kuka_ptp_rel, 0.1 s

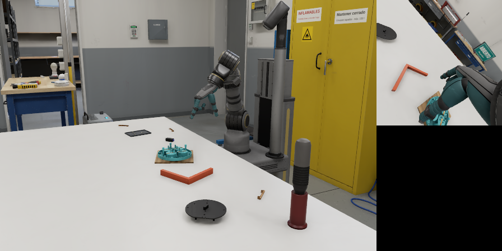R joints -36 25 27 56 -43 81 58, 428 363 197, 0 0 -100, 100 0 0, 61, tips 13 -11 103, 13 89 104, 5 36 63. Torso joints 310. Base. Camera 969 1439 448, -40 -89 -23, -91 41 -1

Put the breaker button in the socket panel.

PTP_REL {A1 -0.05, A2 0.10, A3 -0.01, A4 -0.10, A5 -0.04, A6 0.03, A7 0.00}
GRIP(60.7)
SET_base({forward -7.3, left -20.0, turn_left 0.00})
